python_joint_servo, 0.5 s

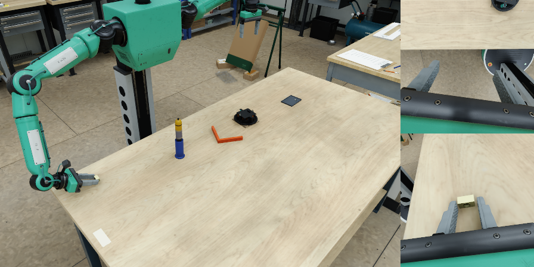R joints 55 76 -117 66 -2 75 -149, 358 -547 15, 9 88 -47, 99 -11 0, 33. L joints 60 103 -42 129 -73 100 19, 337 474 407, 0 0 -100, -19 -98 0, 92. Torso joints 695. Base. Camera 1370 -887 960, -58 56 -59, 69 72 0
right.servo_j([0.959, 1.333, -2.045, 1.150, -0.040, 1.304, -2.594])
right.gripper.move(0.033)
left.servo_j([1.047, 1.799, -0.737, 2.254, -1.277, 1.743, 0.336])
left.gripper.move(0.092)
torso.move(0.695)
base.move(0.000, 0.000, 0.000)

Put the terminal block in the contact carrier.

right.servo_j([0.958, 1.334, -2.045, 1.149, -0.040, 1.306, -2.594])
right.gripper.move(0.025)
